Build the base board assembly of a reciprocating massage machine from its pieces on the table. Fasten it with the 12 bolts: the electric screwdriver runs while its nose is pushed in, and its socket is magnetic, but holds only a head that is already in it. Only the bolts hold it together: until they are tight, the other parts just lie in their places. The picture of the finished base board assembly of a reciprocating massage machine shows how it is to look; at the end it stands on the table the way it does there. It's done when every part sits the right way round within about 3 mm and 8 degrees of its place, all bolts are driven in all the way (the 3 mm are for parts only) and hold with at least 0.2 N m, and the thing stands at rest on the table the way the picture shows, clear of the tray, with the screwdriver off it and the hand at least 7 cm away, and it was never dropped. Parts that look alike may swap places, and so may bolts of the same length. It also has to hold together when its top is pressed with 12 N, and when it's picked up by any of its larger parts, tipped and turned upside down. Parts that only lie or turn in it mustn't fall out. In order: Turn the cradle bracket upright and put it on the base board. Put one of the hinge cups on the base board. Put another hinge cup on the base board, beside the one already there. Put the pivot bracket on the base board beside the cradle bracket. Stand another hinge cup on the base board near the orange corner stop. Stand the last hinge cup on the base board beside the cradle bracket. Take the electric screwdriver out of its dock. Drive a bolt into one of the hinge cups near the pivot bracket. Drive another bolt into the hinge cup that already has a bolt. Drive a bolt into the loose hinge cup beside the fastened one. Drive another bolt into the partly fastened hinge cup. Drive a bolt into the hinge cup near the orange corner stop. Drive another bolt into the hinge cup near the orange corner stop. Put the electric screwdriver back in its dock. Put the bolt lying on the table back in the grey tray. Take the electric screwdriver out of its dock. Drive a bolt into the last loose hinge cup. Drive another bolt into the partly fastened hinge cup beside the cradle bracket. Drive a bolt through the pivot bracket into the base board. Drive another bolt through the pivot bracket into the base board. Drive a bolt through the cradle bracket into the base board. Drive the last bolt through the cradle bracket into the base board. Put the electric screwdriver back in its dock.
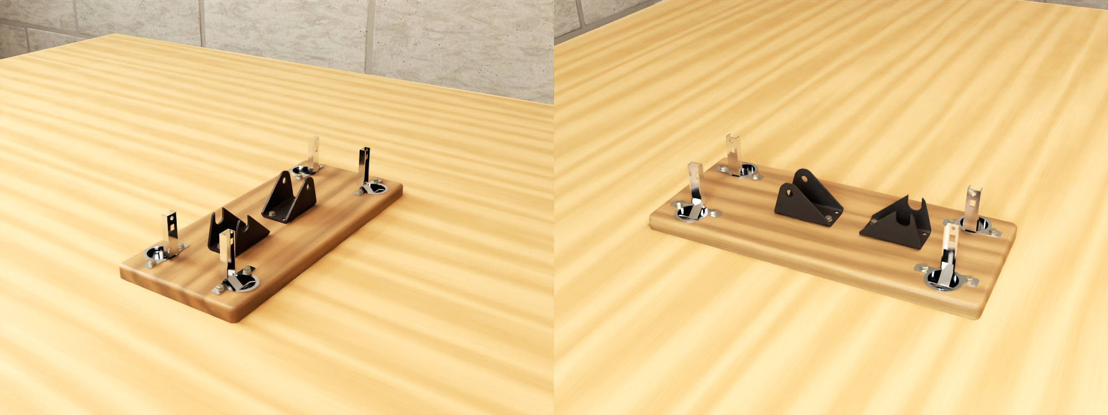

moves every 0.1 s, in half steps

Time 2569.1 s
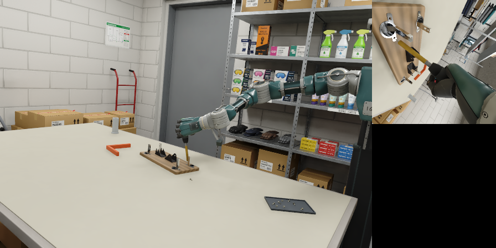C511 R498573576451530582420522444000t535564603i520538567m506537567r490533562l478532559e596519604

hold
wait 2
Rl499508490
hold
Rr499510492
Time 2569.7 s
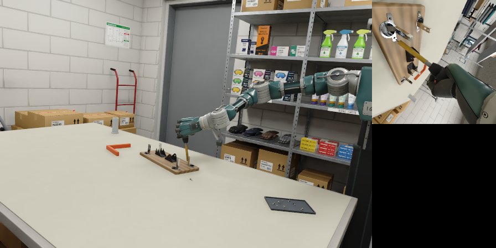C511 R498573576451530582420522444000t535564603i520538567m506537567r491533562l477532559e596519604

hold
Rm499508493
Rl500508490
hold
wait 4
